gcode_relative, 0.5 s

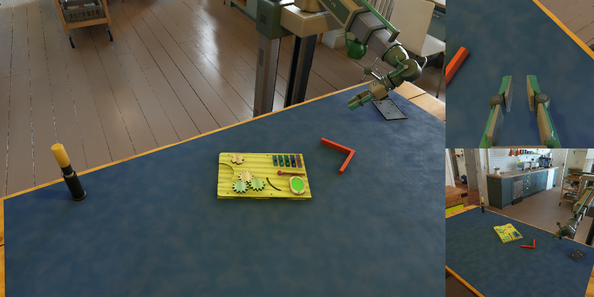R 557 -156 98, -40 -58 -71, -82 57 0, 21. Base. Camera 1314 -1121 872, -66 33 -67, 45 89 0

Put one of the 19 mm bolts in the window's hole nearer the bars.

M100 (base) 1.2 133.1 0.0
